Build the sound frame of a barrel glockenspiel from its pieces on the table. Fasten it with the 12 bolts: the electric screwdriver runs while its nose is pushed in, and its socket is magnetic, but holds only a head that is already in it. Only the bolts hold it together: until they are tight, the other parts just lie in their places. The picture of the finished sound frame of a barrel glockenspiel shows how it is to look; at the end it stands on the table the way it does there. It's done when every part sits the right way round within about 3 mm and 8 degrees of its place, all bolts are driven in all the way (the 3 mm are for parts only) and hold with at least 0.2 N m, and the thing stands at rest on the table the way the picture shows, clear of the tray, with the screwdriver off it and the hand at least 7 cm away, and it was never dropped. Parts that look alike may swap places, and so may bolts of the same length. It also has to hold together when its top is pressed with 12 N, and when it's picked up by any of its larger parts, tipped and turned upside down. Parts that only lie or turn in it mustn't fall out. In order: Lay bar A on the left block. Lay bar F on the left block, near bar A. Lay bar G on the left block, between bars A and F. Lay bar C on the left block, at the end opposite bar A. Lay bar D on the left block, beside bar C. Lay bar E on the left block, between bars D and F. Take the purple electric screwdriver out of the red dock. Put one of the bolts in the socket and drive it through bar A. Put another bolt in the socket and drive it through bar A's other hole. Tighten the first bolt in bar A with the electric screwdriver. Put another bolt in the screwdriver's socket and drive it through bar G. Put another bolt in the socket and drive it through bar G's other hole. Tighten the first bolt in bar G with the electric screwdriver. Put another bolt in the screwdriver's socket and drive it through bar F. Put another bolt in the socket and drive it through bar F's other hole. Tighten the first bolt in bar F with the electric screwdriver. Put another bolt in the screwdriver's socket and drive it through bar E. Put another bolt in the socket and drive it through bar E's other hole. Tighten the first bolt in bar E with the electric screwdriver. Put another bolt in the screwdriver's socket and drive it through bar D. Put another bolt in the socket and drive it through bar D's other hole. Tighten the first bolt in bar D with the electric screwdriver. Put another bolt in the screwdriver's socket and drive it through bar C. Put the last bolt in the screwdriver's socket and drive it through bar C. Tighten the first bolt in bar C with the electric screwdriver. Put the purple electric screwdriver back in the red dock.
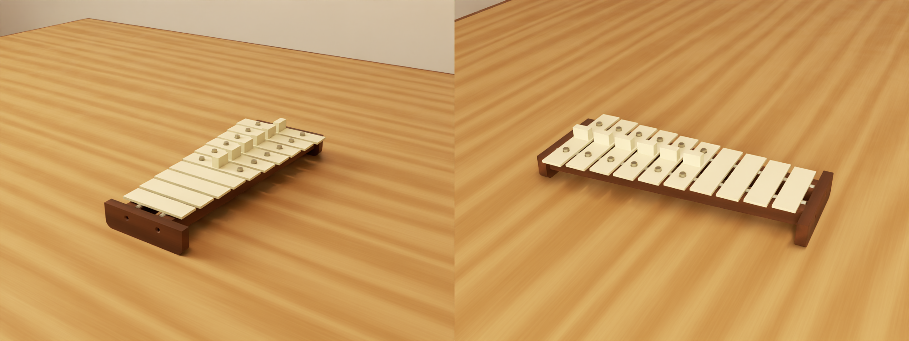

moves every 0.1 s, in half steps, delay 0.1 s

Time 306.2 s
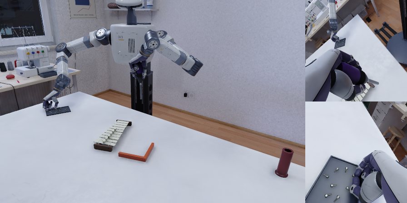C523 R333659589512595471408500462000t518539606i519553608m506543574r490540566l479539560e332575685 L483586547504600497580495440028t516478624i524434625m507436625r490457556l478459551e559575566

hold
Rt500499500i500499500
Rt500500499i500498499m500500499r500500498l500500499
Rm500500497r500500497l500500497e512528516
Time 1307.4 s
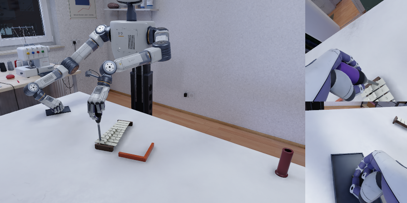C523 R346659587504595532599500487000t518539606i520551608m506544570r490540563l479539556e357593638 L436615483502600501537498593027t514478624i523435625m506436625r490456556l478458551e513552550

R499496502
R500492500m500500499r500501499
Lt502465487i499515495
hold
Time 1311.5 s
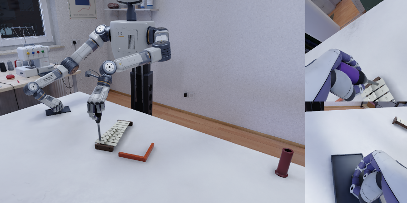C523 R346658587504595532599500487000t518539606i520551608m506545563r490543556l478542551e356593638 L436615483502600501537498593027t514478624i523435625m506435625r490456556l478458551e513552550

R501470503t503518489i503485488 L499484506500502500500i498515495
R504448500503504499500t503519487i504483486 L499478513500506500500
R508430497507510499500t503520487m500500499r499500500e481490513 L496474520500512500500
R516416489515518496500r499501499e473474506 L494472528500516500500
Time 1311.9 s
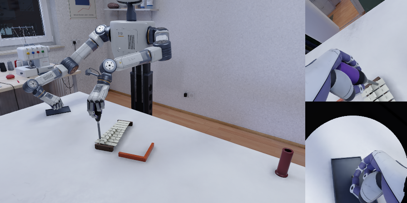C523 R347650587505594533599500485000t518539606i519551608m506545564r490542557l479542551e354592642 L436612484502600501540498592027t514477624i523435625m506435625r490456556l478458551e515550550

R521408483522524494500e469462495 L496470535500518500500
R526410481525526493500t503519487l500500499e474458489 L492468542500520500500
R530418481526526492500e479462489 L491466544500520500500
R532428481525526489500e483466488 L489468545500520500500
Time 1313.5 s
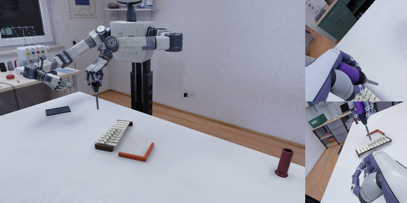C523 R380605570570547553560500420000t518539606i519551608m506545563r490543556l478542551e347585643 L427590524502600499581499559027t514477624i523435625m506435625r490456556l478458551e529539550

R548502480514526478500 L488476552502518501500
R550508480512528477500 L488478552503518499500
R550512480510528476500 L488478552500518500500
R551518483510528476500 L488476552500518500500e497484501
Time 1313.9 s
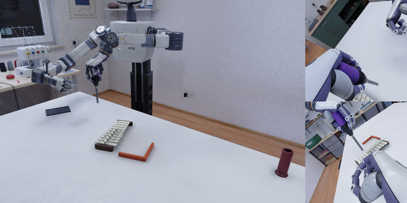C523 R391606565586529542543500410000t518539606i519551608m506545563r490543556l478542551e350593648 L425585535502600499588499547027t514477624i523435625m506435625r490456556l478458551e529538550

R551520483509528475500e534548532 L490476552500520500500
R550526485509526475500 L492478549500520500500
R552530486507528475500 L491478546502520501500
R554536487505528474500 L491484544503520499500
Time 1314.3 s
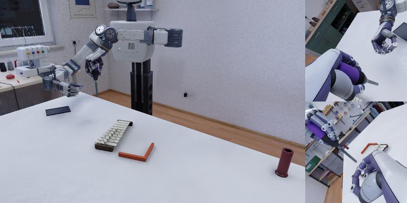C523 R403610561596510525525501403000t518539606i519551608m506545563r490543556l478542551e358603655 L422580546501600498594500534027t514477624i523435625m506435625r490456556l478458551e528534550

R554534487502526475500 L489482539500520500500
R552536490503526477500 L489486535500518500500
R547534492503522479500 L493490525500514500500
R541530496501518483500 L496492518500512500500
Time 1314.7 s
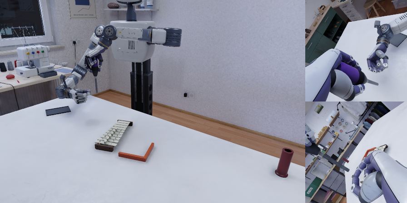C523 R414617558600492505505501400000t518539607i519551608m506545563r490543556l478542551e370613661 L420578554501600499598499521027t514477624i523435625m506435625r490456556l478458551e526534550

R536524498499514487500 L499496513502510501500
R527518499500510491500 L499498508502508501500
R521514498 L499498506500506500500
R513508499
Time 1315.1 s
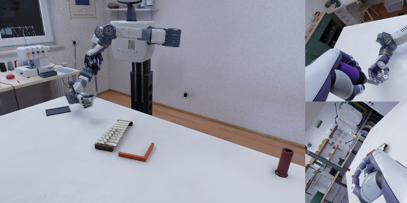C523 R421621557598483497497500400000t518539607i519551608m506545563r490543556l478542551e378618663 L420577556501600499599499514027t514477624i523435625m506435625r490456556l478458551e525534550

R508504501 L498500504
R504502502
hold
hold
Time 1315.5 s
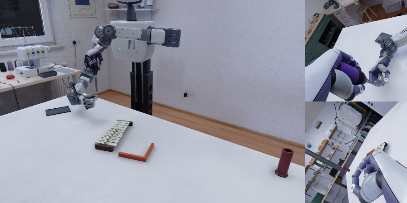C523 R422622557598483497497500400000t518539607i519551608m506545563r490543556l478542551e378618663 L420578557501600499599499513027t514477624i523435625m506435625r490456556l478458551e525534550

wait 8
Lt504465487
hold
hold
hold
Rt502519487
hold
Lt503465487
hold
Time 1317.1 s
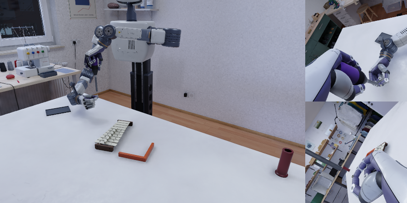C523 R422622557598483497497500400000t518539607i519551608m506545563r490543556l478542551e378618663 L420578557501600499599499513027t515478624i523435625m506436625r490456556l478458551e525534550

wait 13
Lt502465487
hold
hold
hold
hold
hold
hold
hold
hold
hold
hold
hold
hold
L502502501
L501510503
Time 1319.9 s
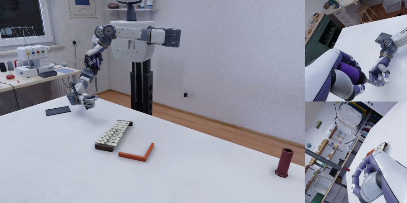C523 R422622557598483497497500400000t518539607i519551608m506545563r490543556l478542551e378618663 L420578557501600499599499513027t514478624i523435625m506435625r490456556l478458551e525535550

L501518503
L501524503
L503522503
L503516503
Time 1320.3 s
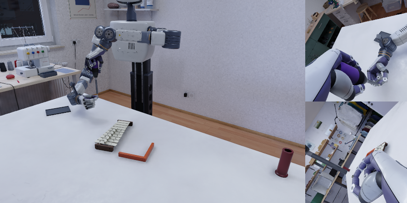C523 R422622557598483497497500400000t518539607i519551608m506545563r490543556l478542551e378618663 L420583557501600499599499513027t514478624i523435625m506435625r490456556l478458551e526537550

L502510501
L500506500
L500502500
L500500500
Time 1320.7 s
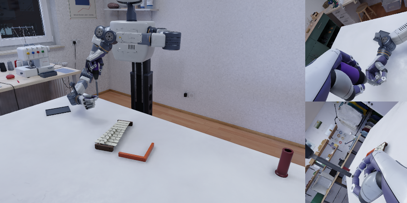C523 R422622557598483497497500400000t518539607i519551608m506545563r490543556l478542551e378618663 L420585557501600499599499513027t514478624i523435625m506435625r490456556l478458551e526538550

hold
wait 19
L497498501
hold
hold
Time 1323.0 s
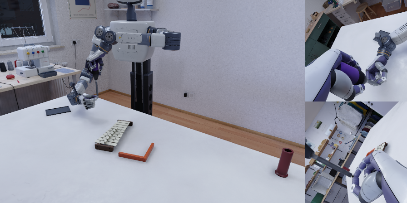C523 R422622557598483497497500400000t518539607i519551608m506545563r490543556l478542551e378618663 L420585557501600499599499513027t514478624i523435625m506435625r490456556l478458551e525538550

hold
L502500501
hold
L500500500
hold
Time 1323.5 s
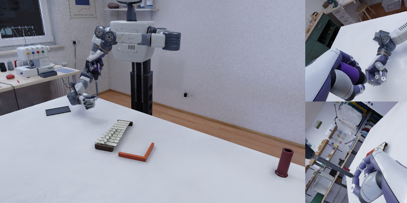C523 R422622557598483497497500400000t518539607i519551608m506545563r490543556l478542551e378618663 L420585557501600499599499513027t514478624i523435625m506436625r490456556l478458551e525539550

L500500500
L500500500
L500500500
Rt502519486 L500498500
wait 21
L503500499
hold
L504498502
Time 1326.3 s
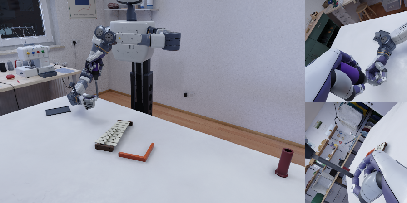C523 R422622557598483497497500400000t518539606i519551608m506545563r490543556l478542551e378618663 L420585557501600499599499513027t514477624i523435625m506436625r490456556l478458551e526539550

hold
L501498503
L498500504500498500500
L497500503500494500500
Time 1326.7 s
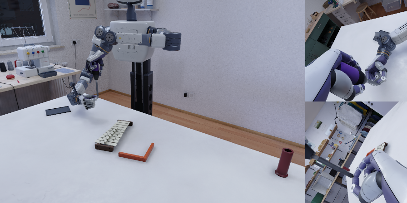C523 R422622557598483497497500400000t518539607i519551608m506545563r490543556l478542551e378618663 L420585557501600499599500513027t514477624i523435625m506435625r490456556l478458551e526539550

L496500500500490500500i499514496
L496498498500486500500
L499498497500482500500
L501498498499480502500
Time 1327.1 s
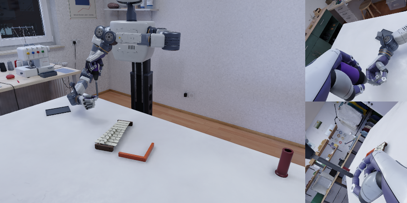C523 R422622557598483497497500400000t518539606i519551608m506545563r490543556l478542551e378618663 L420585557501600499598499522027t514478624i524436625m506436625r490456556l478458551e525538549

L503500499499476502500
L503500499499470502500i497514495
Rt501519486 L500500500500466500500
L499500502500464500500
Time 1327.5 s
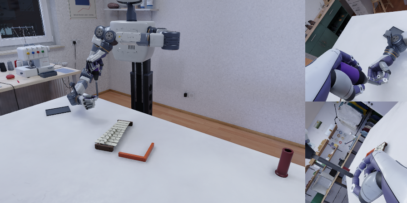C523 R422622557598483497497500400000t518539606i519551608m506545563r490543556l478542551e378618663 L420585557501600499591500540027t514478624i524436625m506436625r490456556l478458551e523538549

L500500500498466499500
L500498500498470499500
L500498500498476499500e485490500
Re500500500 L501498498499482502500
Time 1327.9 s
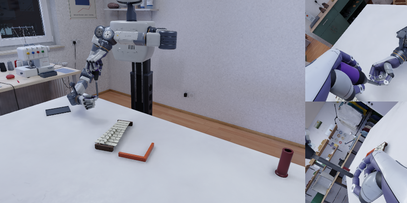C523 R422622557598483497497500400000t517539606i519551608m506545563r490543556l478542551e378619663 L420585557501600499579499561027t514478624i524436625m506436625r490456556l478458551e519537549

L500498500499490502500
hold
hold
Lt503465486
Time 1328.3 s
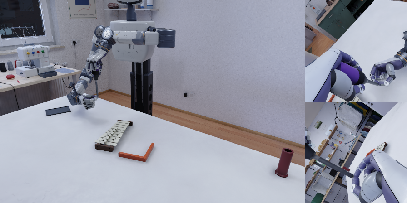C523 R422622557598483497497500400000t517539606i519551608m506545563r490543556l478542551e378618663 L420586557501600499575500566027t514478624i524436625m506436625r490456556l478458551e519536549

hold
hold
hold
hold
hold
Lt504464487
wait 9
L500498500500498500500
L500500500500494500500
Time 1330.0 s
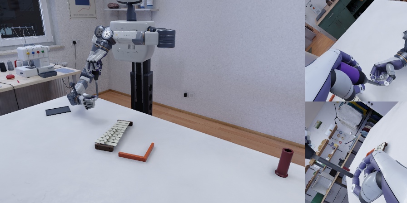C523 R422622557598483497497500400000t517539606i519551608m506545563r490543556l478542551e378618663 L420586557501600499575500566027t514478624i524436625m506436625r490456556l478458551e518536549

L500500500498488499500
L502500501498478499500
Rt502519486 L502498501499470502500
L500500500499466502500
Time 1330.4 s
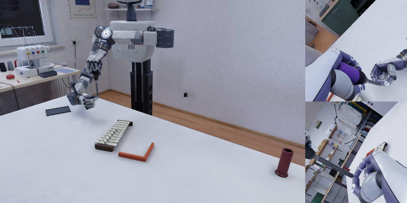C523 R422622557598483497497500400000t517539606i519551608m506545563r490543556l478542551e378618663 L420586557502600499566500575027t515478624i524435625m506436625r490456556l478458551e515535549

L501500498498464499500
L501498498498464499500
L500498500498464499500
L502498501498466499500
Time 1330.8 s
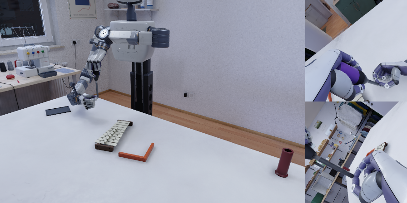C523 R422622557598483497497500400000t517539606i519551608m506545563r490543556l478542551e378618663 L420586556501600499544500590027t515478624i524435625m506436625r490456556l478458551e508536550

L502498501498470499500
L500498500498478499500
L500498500498484499500
hold
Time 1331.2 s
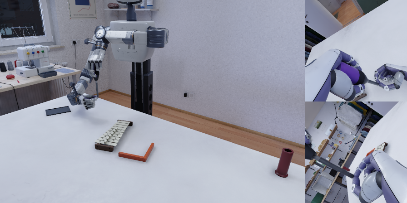C523 R422622557598483497497500400000t517539606i519551608m506545563r490543556l478542551e378618663 L421586557502600499526500597027t515478624i524435625m506436625r490456556l478458551e504536550

hold
hold
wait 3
Rt502517488i503484488
Rt502513492i503488492m500501499
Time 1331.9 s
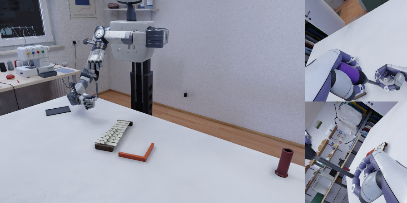C523 R422622557598483497497500400000t517539606i519551608m506545563r490543556l478542551e378618663 L421586557502600499524500597027t515478624i524435625m506436625r490456556l478458551e503536550

Rt501509494i502491494
Rt500507496i501493496
Rt500506497i501495497
R500502500t500504497i501496497m500500501
R500504500i501497498m500499502r500499501l500500501
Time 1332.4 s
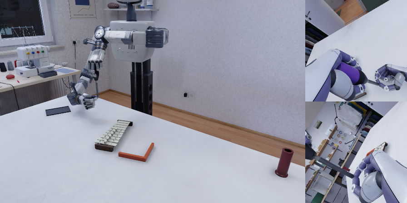C523 R422622557598483497497500400000t517539607i519551609m506546562r490543556l478542551e378618663 L421586557502600499524500597027t515478624i524435625m506436625r490456556l478458551e503536550

R500506500t501503498m500499503r500499502l501499502 L500498500
R499508502t500502498m500499504r500499503l501499503
R501512503t500502499i500498499m500499504r500499504l501499503
R501514503m500499504l501499503
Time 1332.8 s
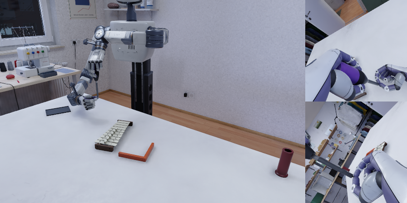C523 R422623557598483497497500400000t517539606i520552609m506544566r490542558l479541553e379618662 L421586556502600499524500597027t515478624i524435625m506436625r490456556l478458551e503536550

R500512500t501501500m500500503r500499503l500499503
R500510500m500500503r500499502 Li498515495
Rr500499502l500500502
R500502500m500500502
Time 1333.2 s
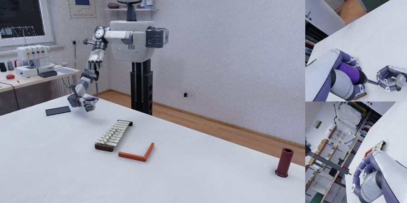C523 R422626557598483497497500400000t517540606i519551608m506544570r490541562l478539556e380619662 L421586556502600499524501597027t515477624i524435625m506436625r490456556l478458551e503536550

Rr500500501
Ri500499499m500500501r500500501
Rm500500501
Rl500500501
hold
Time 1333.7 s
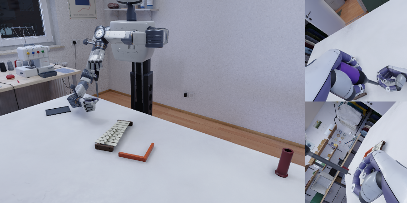C523 R422626557598483497497500400000t517540606i519551608m506543571r490540563l479540557e380619662 L421586556502600499524501597027t515477624i524435625m506436625r490456556l478458551e503536550

hold
hold
Rm500500501
hold
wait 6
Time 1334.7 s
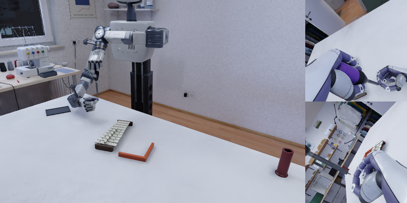C523 R422626557598483497497500400000t517540606i519551608m507543572r490540564l478540558e380619662 L421586556502600499524501597027t515477624i524435625m506436625r490456556l478458551e503536550

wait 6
R483498504499500502500t501503498i501496497 L502498495e504492500
R446496509500500504500t501509495i502490493m500500498r500500499l501500498 L507496479
R425490511501500512500t502511494i503488492m500500497r500500497 L515498461502502501500
R433482512502500521500t503516490i504484488m500500497l501501498 L523504442502504501500
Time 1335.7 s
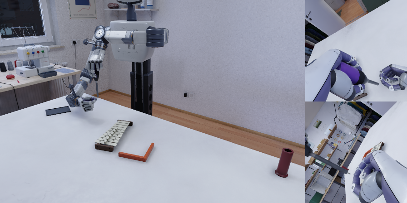C523 R415626558599485496496501400000t518541605i520550607m507543571r490540563l479540557e375616663 L422586553502600499524501597027t515477624i524435625m506436625r490456556l478458551e507535550

R449472512501500529500t502514492i503487491m500500497r500500497l501500498 L529510430500504500500
R450464515501500533500t503517489i504485488m500500497r500501497l500500498 L532512416500504500500
R449460517500500535500t502516490i503486489r500500498e424452524 L534514412499504502500e555506498
R445456520502500536500t502509495i502493494m500500502r500500501l500500501 L536516413499504502500
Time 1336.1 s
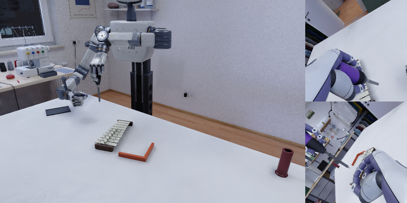C523 R403620561600507496496501400000t517541606i519550608m507543567r490541560l479540554e360608668 L428589537502600500527500596027t515477624i524435625m506436625r490456556l478458551e518537549

R445454520502500536500t501500499i500502499m500501504r500499505l500500503 L536516413499504502500
R450452520501498538500t500497501i499506500m500500504r500500504l500499503 L537516411500504500500
R452452520502498536500t500496501r500500502 L537518411500504500500
R452452520502500536500m499500502r500500502l500500502 L535520410499504502500e527508503
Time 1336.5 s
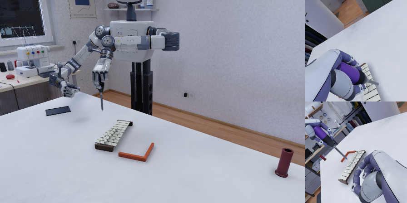C523 R391611565594534497497500400000t518540605i519554607m507544571r490540563l479539557e346595673 L436593518502600500530500595027t515477624i524435625m506436625r490456556l478458551e527540550

R452454520502500536500i500502500m499500502r500500502l500500502e453436519 L534522412499504502500
R452454520501500538500t500499500m500500502 L534524412497504501500e514512502
R454458519502500536500t500499500i500501500m500500502r500500502 L534528417500504500500
R453452517500500535500r500500501 L533526414499504502500
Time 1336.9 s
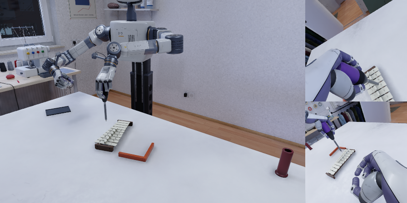C523 R380602569581558497496501400000t517538606i519557608m506543573r490540565l478539559e337581677 L443598499501600499533500594027t515477624i524435625m506436625r490456556l478458551e530543550

R457456518502498536500t500499500 L532532422499504502500
R458454516501498538500i500501500 L527528433
R460456515502500536500 L520526450498504499500
R464460517502500536500 L512522464
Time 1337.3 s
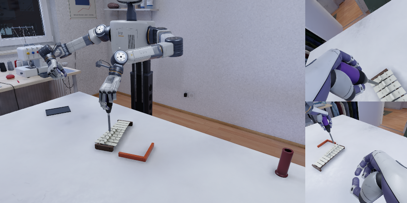C523 R370593572562578498496500400000t517537606i519557608m506543574r490540566l478539559e332570679 L450605483501600500535500594027t515477624i524435625m506435625r490456556l478458551e528547550

R469466515501500533500 L506520476499502502500
R476472509502500531500 L504516486
R482480505501500527500 L502512495
R489486504500500520500 L501506498
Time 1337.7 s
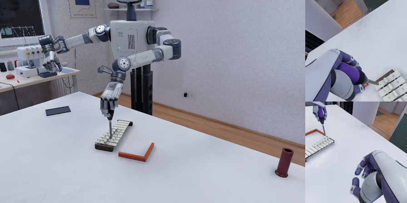C523 R363587575542591498496500400000t517537606i519558608m506544574r490540566l478539559e330565678 L452610478500600500537500593027t515477624i524435625m506436625r490456556l478458551e527550550

R494492504501498513500
R497494503500498509500 L499498502
R499496502501500507500
R500498500
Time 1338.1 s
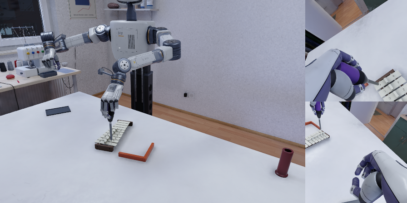C523 R361586575533595499496500400000t517537606i519558608m506544574r490540566l478539559e330563678 L452611478500600500537500593027t515477624i524435625m506436625r490456556l478458551e527550550

R500498500499500502500
hold
hold
hold
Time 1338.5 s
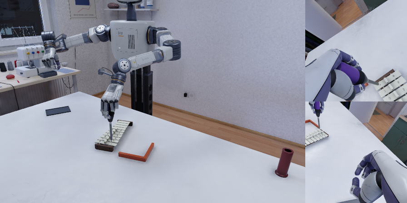C523 R361585575531595499496500400000t517537606i519558608m506544574r490540566l478539559e330563678 L452611478500600499537500593027t515477624i524435625m506436625r490456556l478458551e527550550

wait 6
Li497516494
hold
hold
hold
hold
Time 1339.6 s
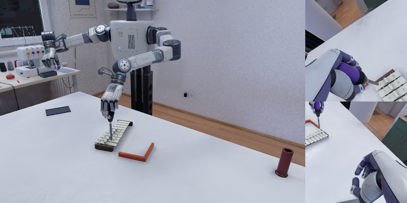C523 R361585575531595499496500400000t517537606i519558608m506544574r490540566l478539559e330563678 L452611478500600499537500593027t515477624i524435625m506436625r490456556l478458551e527550550

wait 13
L500500500
L500504500
L499506502
L499508502
